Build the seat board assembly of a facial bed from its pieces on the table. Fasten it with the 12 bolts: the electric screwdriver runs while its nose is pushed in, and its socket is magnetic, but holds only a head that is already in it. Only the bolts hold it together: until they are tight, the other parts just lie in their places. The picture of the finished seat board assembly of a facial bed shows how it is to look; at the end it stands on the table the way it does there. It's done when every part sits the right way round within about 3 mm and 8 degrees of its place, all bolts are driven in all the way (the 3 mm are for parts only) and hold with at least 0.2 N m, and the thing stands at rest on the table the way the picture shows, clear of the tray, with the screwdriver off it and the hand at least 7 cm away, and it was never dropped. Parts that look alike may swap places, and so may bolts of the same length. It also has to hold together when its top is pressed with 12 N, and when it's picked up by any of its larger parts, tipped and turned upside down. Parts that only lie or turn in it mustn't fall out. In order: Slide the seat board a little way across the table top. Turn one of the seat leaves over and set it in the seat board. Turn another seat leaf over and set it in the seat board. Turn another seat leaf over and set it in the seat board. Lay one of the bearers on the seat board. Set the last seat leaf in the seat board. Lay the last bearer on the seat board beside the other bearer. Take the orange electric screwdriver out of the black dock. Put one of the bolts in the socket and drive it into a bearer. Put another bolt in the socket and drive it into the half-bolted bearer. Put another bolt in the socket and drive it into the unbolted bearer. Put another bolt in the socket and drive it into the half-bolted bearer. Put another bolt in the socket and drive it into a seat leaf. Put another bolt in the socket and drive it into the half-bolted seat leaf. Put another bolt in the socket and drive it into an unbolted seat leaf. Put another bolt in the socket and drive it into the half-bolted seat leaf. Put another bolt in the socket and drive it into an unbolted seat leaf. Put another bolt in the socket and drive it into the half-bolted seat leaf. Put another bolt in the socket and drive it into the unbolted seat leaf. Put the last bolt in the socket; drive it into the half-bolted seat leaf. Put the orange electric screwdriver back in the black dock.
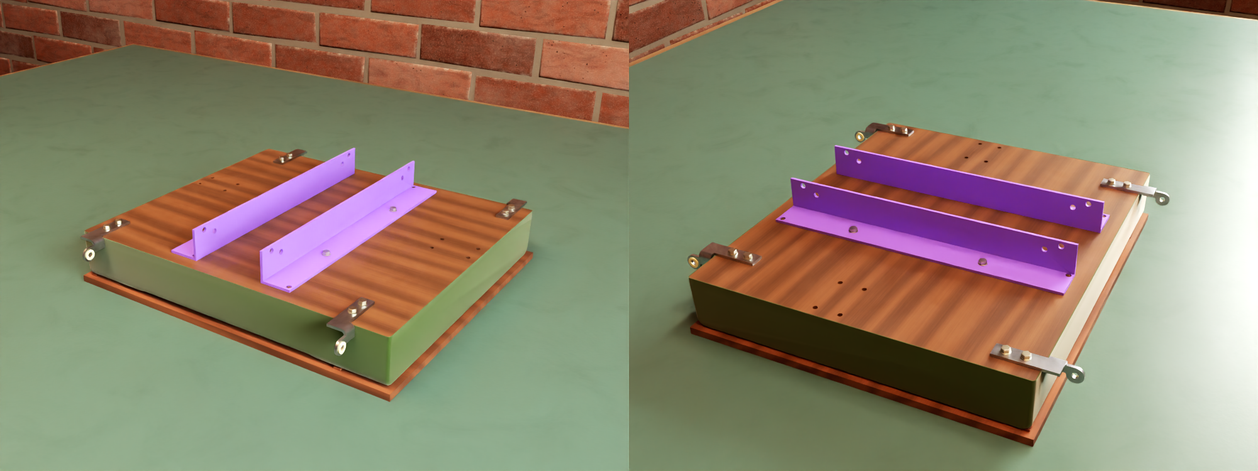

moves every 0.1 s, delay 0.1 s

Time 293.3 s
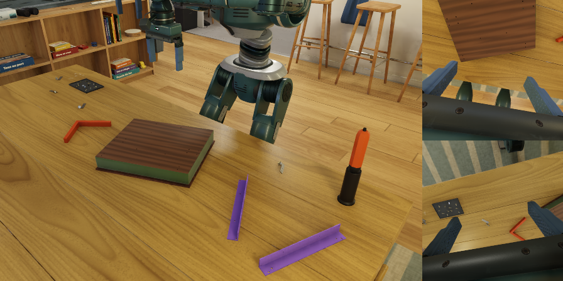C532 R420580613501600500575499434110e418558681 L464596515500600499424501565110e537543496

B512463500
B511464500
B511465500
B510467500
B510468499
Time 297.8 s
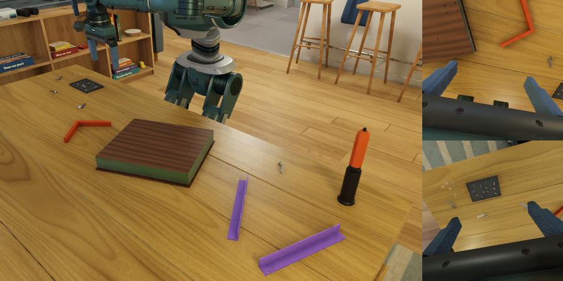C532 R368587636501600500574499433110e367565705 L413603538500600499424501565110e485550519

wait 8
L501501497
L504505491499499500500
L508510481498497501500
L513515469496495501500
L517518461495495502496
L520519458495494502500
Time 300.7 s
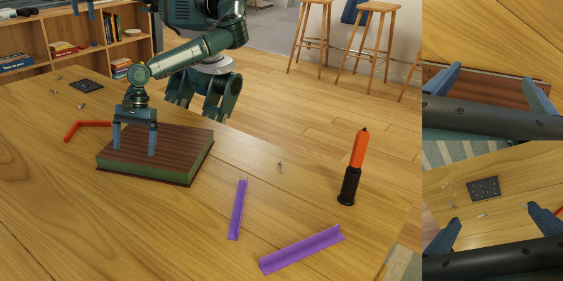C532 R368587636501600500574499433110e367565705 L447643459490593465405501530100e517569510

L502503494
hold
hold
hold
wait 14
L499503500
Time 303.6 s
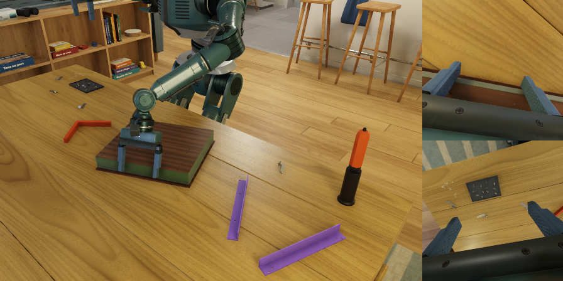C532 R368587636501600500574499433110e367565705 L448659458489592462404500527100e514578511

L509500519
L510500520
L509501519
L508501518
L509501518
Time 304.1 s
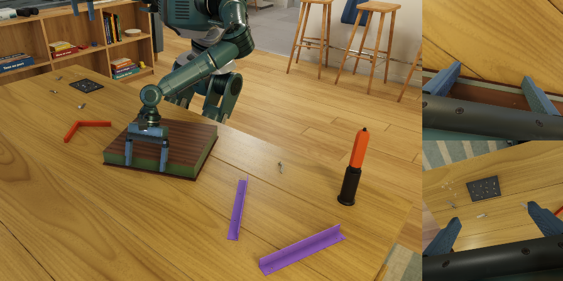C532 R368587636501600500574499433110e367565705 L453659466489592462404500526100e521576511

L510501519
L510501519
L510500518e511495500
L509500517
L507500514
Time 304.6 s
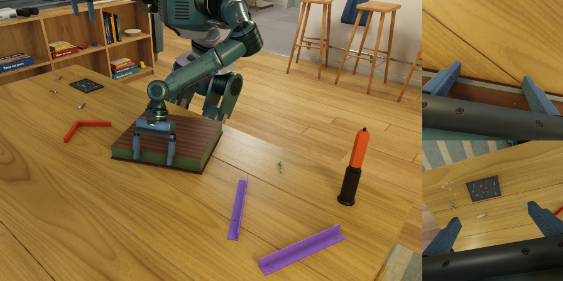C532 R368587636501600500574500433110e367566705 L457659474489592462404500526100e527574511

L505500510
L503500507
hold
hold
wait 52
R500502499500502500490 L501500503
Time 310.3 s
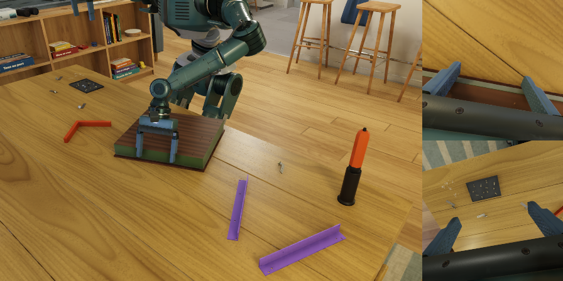C532 R368587636501600500574500433110e367566704 L458659477489592462404500526100e529574511

R500507496500507500500 L501500502
R501514490500514500481 L500496500
R501523484500524500500 L500488498
R500530479500531500487 L499480497
R499534476500535500500 L500475497
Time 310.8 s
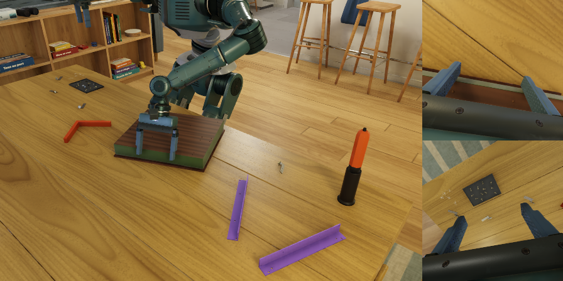C532 R368595631501600500553500415085e365569701 L459655476489592463404500527100e530573511

R499535474500536500488 L500474498
R500535475500537500500 L500481499
R501536475500537501488 L500489499
R501536475499537501500 L500495500
R501536475499537500488
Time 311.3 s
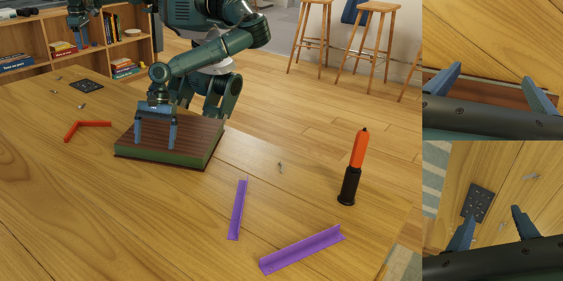C532 R367615617501600500487500401058e361579690 L458645476489592463404500527100e533569511

R501537474500537500500
R500537474500537501488
R499536475500537501500
R499535475499537500487
R499536474499537500500
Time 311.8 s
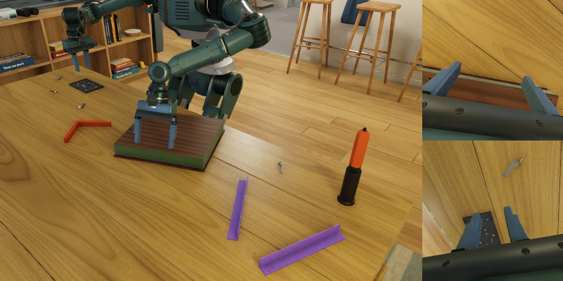C532 R366635603501600500426500433033e361592678 L458645476489592463404500527100e533569511

R499536474500536501492
R500534475500535501500
R500529478499530500500
R500521485499522500500
R499513491500514501500
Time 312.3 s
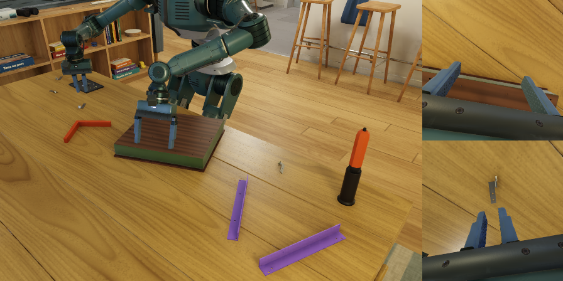C532 R366653591501600499401500489021e365604666 L458645476489592463404500527100e533569511

hold
R500501499
R500500500499500500500
hold
hold
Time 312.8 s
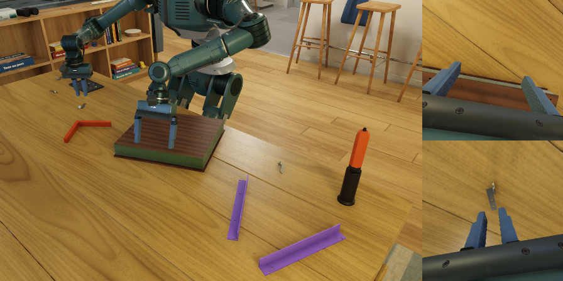C532 R366655590500600499400500498021e367606664 L458645476489592463404500527100e533569511

R500499500
hold
hold
R500500500
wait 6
R500503500
R500506500
R499512500
R499516500
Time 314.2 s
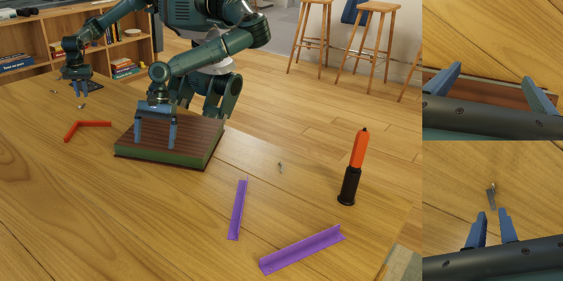C532 R366657590500600499400500498021e367606664 L458645476489592463404500527100e533569511

R500517501
R500515501
R499512500
R499509499
R500506500
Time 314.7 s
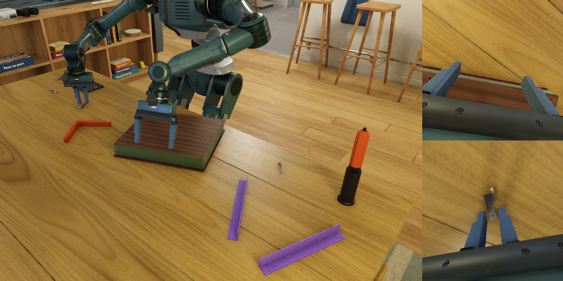C532 R365665590500600499400500498021e368608665 L458645476489592463404500527100e533569511

R500504500
hold
hold
R500501500500500500479
hold
hold
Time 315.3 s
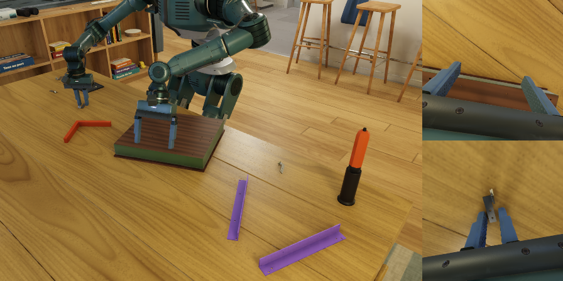C532 R365666590500600499400500498017e369609664 L458645476489592463404500527100e533569511

hold
hold
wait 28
R501500501 L500500500500500500489
R501493501 L498498504503499503500
R500485500 L496495511507498508482
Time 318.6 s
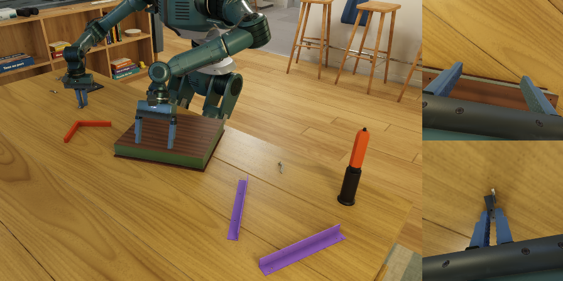C532 R365666590500600499400500498011e369609665 L458645476489592463404499527091e533569511

R500480499 L494492521512497515500
R501480499 L491490529518495520485
R506484496498503497500 L489487534522494522500
R513488492496508494500 L489484536525495523486
R524486485493515489500 L490483536527495522500
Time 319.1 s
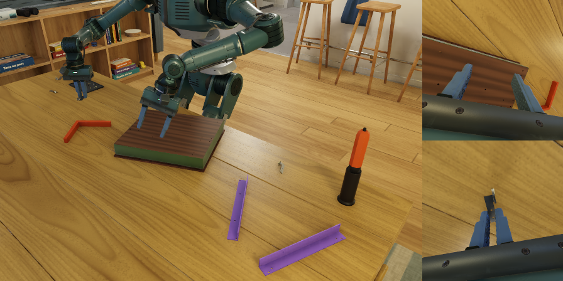C532 R367657589503600497400503502011e367606665 L454640490461591490408462513061e544569514

R533481480490521483500 L490483536528496521486
R538476476490525479500 L490482536529497520500
R540474473491526477500 L491481536530498518485e511506506
R541472472493526475500 L491480537532499517500
R541472473494525473500 L491480537532500516485
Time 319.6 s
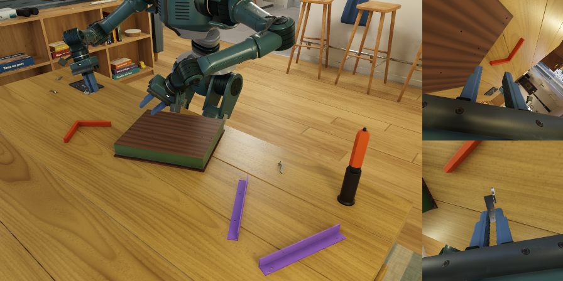C532 R386645577530592474416539539011e371611664 L449630510430565530428434477031e554572519

R541471474495524472500 L491479536532502514500
R541470474497522471500 L492478535533504513492
R540470474499520469500 L494479533532505512500
R540470475500518468500e526521490 L495481530529506511500
R540470477501516467500 L496484523523505508500
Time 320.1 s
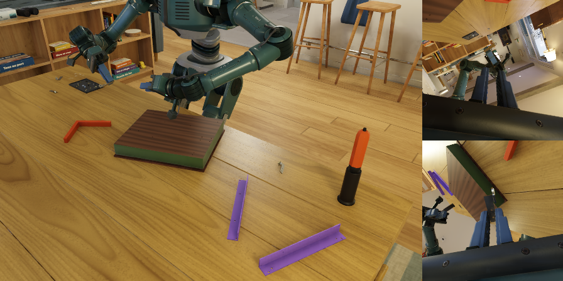C532 R409629563558564450471574561011e379621659 L445619529422519560441443442014e553580520

R539470477502515466500 L498489515515504505500
R538470476503512466500 L499495508508502503500
R538469476504510465500 L500499503
R536470477505507466500
R534472479504505468500
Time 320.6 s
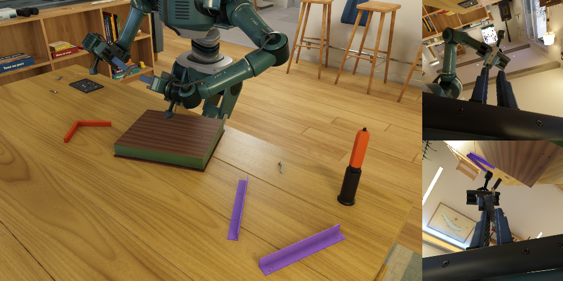C532 R431612549574523436535568565011e396631652 L444615535425501566442452434014e551585520

R526479484503503475500e532511487
R517487490502502484500
R508493495501501492500
hold
hold
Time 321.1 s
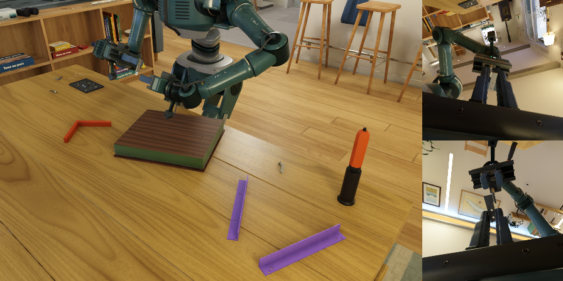C532 R441604543575501434557549566011e409636645 L444615535425501566442452434014e551585520

R500501500
hold
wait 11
L498500502
L494500505
L490500510500501500500
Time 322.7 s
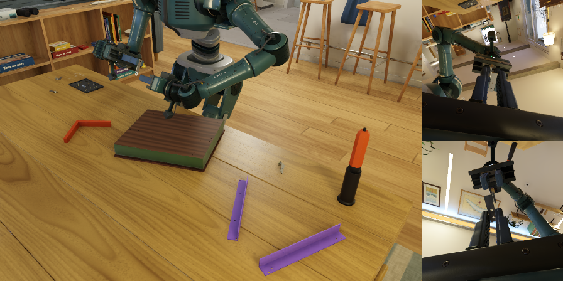C532 R441604543575501434557549566011e409636645 L443615535424502566442452434014e550585520

L487500513
L486499513
L488500511e491501497
L491500508
L495500504
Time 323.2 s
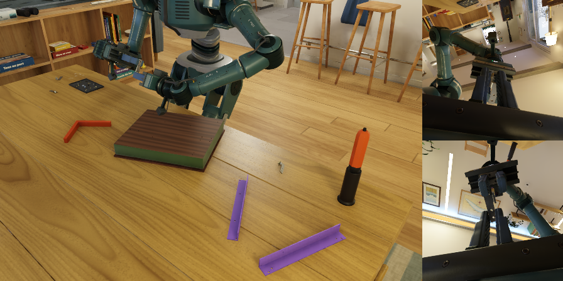C532 R441604543575501434557549566011e409636645 L437615542425501566441452435014e546587519

L498501502
hold
L500500500
L500500500500501500486
hold
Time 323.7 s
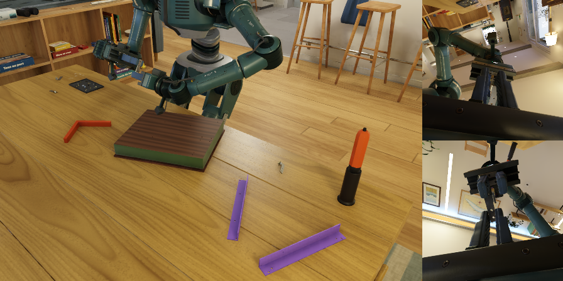C532 R441604543575501434557549566011e409636646 L436615542425502566441452435014e545587519

hold
hold
hold
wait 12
R500500500500500500509
hold
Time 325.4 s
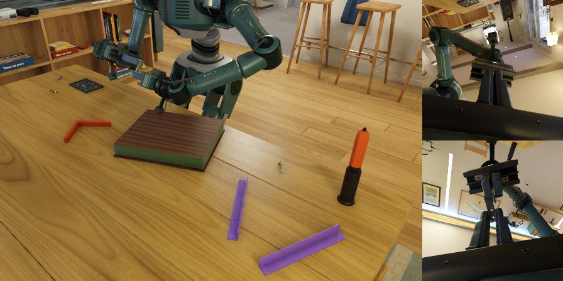C532 R441604543575501434557549566011e409636646 L436615542426502567441452435002e545587518

R500500500500500500515
R500500500500500500509
hold
R497500502
R493500506 L500500499
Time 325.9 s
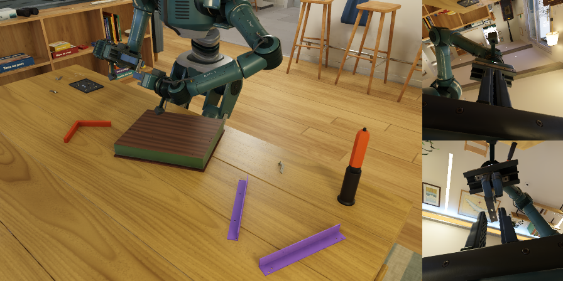C532 R441604543575501434557549566020e409636646 L436615542426502567441452435002e545587519

R488500511 L502500497
R482500515499500502500 L504501495
R474505519496499509500 L509504488496500498500
R468511522494498516500 L515508480491500495500
R464517525491497524500e475493520 L521513470485501492500
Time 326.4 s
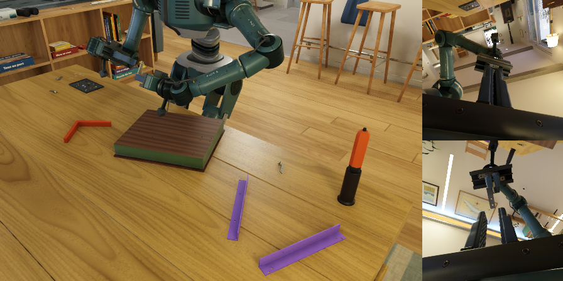C532 R431605551575506434552557564020e404635652 L439616538426506567440450438002e546586519

R462521526489496530500 L525518464480501489500
R460522527489494532500 L528520460476502487500
R458521527489492532500 L529520458475504486500
R457521527489490532500e477485519 L530521456475505485500e502483498
R457521527490488531500 L530523456475505485500
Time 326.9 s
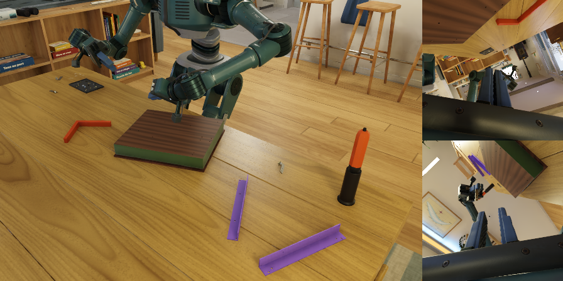C532 R409617566570535438504585552020e390629664 L453626517434547559426444463002e552577519

R457521528491486531500 L530522456475506485500
R456520529491484530500 L530520457476507485500
R456520528492483529500 L531519456477508484500
R457521527493481529500 L532519456478509483500
R457521528494479528500e488484512 L532519456478509483500e490493495
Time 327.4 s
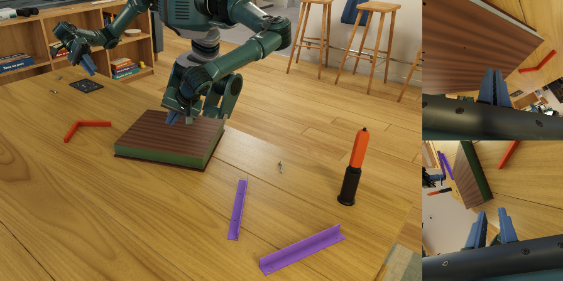C532 R384628581558563449444577530020e379619674 L470637493460585535409459496002e550572517

R456520529494478528500 L532519455478510482500
R456520529495477527500 L530519456480510482500
R456520529497475525500 L528519460482510483500
R456519528499474524500 L522519468486508486500
R457519528500473523500 L514519479491505491500
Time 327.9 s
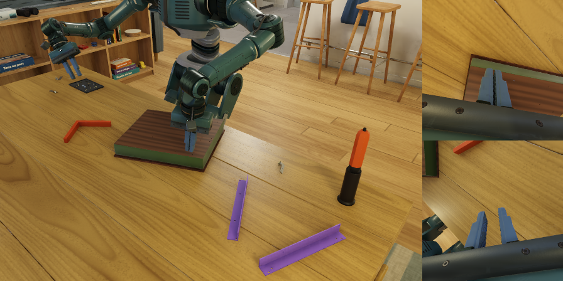C532 R360639597540584464409540490020e372610680 L487647469494600505403493523002e544570515

R456519529501472522500 L506517490495503495500
R455518530502472521504e494489505 L501513497
R455517531504471519500 L499507501
R455517531505470518500
R457516529506471517497
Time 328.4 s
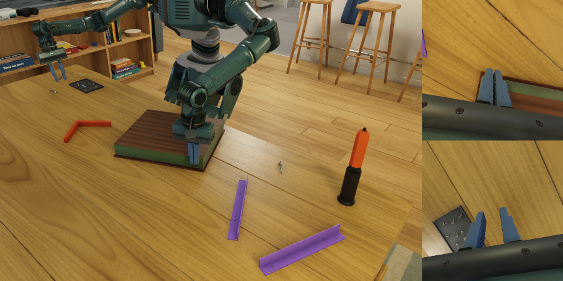C532 R335649613519597484418506443024e368602683 L490654465500600498404501526002e540573514

R460515526507472515500 L499500500
R469511520506478511500
R479507514505485507500
R489504508503492504500
hold
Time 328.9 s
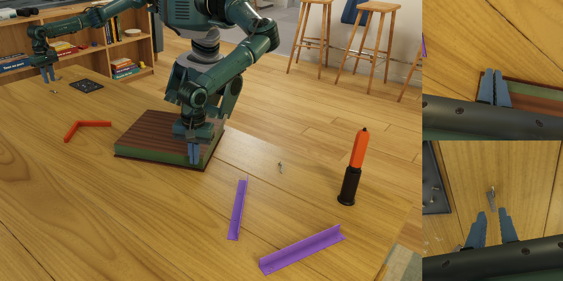C532 R319655624502600499447500415021e366598684 L490654465500600498404501526002e540573514

hold
hold
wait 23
L499501501
L498502502
L496504503499500500500
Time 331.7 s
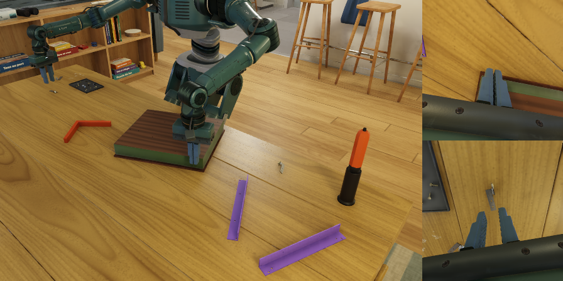C532 R318655624501600499448500415021e365598684 L489654465500600499404501526002e540573514

L495504504
L495505503499499501500
L497505502
L499504502
hold
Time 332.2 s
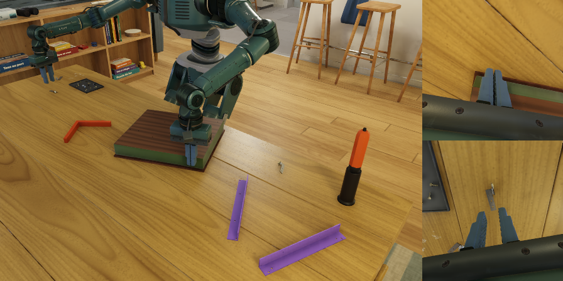C532 R318655624501600499448500415021e365598684 L487656467499600497403500526002e540574514

L500502500
L501503500
hold
L500501500
hold
L500501500
hold
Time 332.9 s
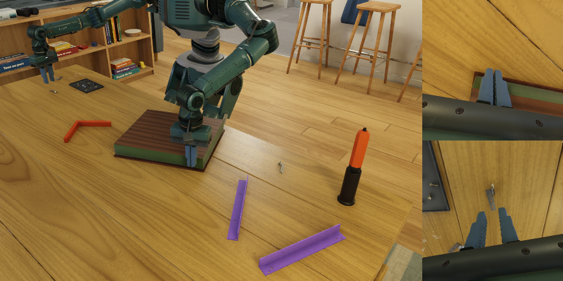C532 R318655624501600499448500415021e365598684 L487657467499600497403500526002e540574514

hold
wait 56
R500502500 L500501500500500500514
R500506500 L500501500500500500505
R500511501 L500501500499500500507
R500515502
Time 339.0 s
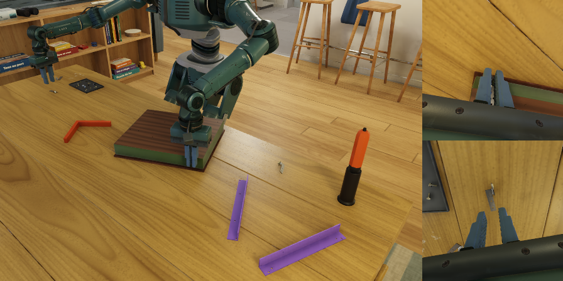C532 R318656624501600499448500415021e366598683 L487658467500600498403500526004e540574514

R499516501 L500498499500500500505
R500515501 L500497499
R500513500500499501500 L499494499
R500510500 L499489498
R500507499 L499482497
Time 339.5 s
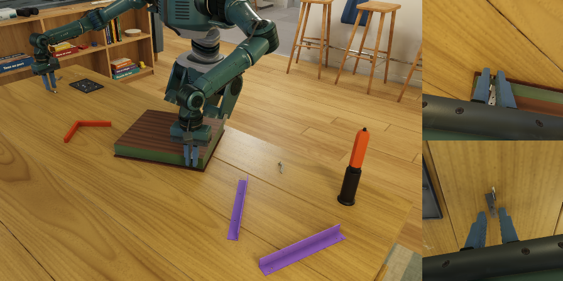C532 R318664624501600499448500414021e367600683 L487656467500600497403500526011e540574514

R499505499 L500477497
R499503500 L500476498
L499480499
L500487500e501492500
Re501503500 L500494500
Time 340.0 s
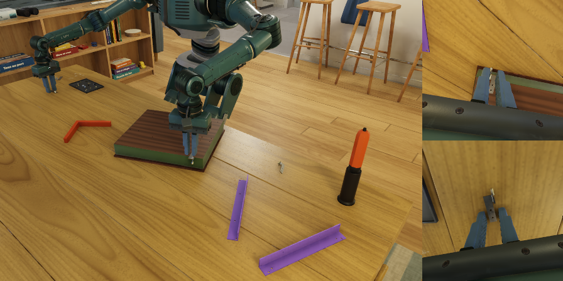C532 R318666624500600499449499414021e367601682 L487645466499600497403500526011e542570514

Le499498499
R501501500
R500500500500500500479
hold
hold
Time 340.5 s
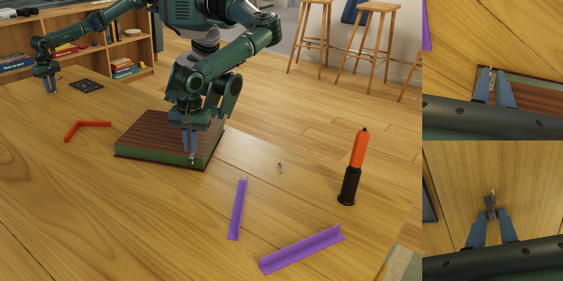C532 R318666624500600499448499414016e367602682 L487644466499600497403500526011e542568514

hold
hold
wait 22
R500495500 L497499504501500501500
R500487500 L492497510503500503500
R499481501 L485495519505500506500
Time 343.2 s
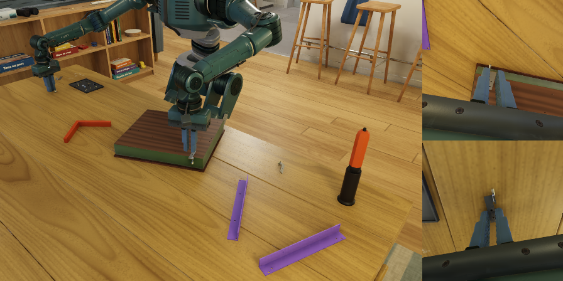C532 R318665624500600499449499414011e367602682 L486643467498600498403499526011e542568514

R500479501 L476492529508499509500
R505483497499503498500 L470490536510499511500
R511489493497507495500 L468490540511499512504
R522491486493514490500 L468490540512499513500
R534489479491520485500 L468489540512499513500
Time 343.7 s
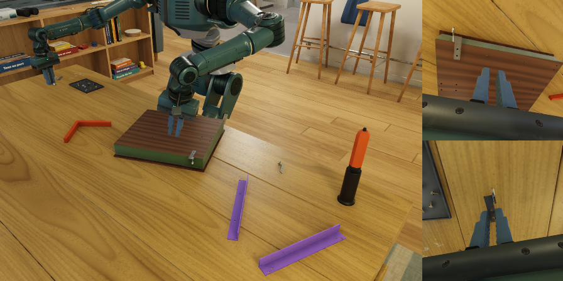C532 R321656622505600495442499419011e366599684 L472639485480597514405477522015e545569515

R542486474490524480500 L467488540512499513497
R545485472490526477500e508513502 L468488540512499513500e500501500
R546484472492527475500 L469487540512499513500
R548483472494526474500 L470487542512499513500
R547481473496525472500 L471488541512500512500
